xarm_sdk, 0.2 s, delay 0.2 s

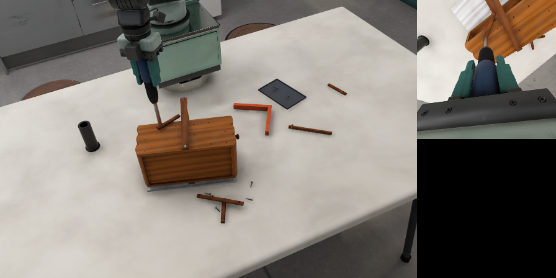R 392 -200 319, 10 -1 -100, 68 73 6, 34. Camera 1240 -337 920, -67 22 -70, 39 92 -8
arm.set_servo_cartesian([391.6, -200.3, 319.2, 176.5, 4.2, 136.9])
arm.set_gripper_position(311)

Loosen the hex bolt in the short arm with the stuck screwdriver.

arm.set_servo_cartesian([392.2, -199.1, 318.3, 175.8, 3.8, 137.2])
arm.set_gripper_position(459)
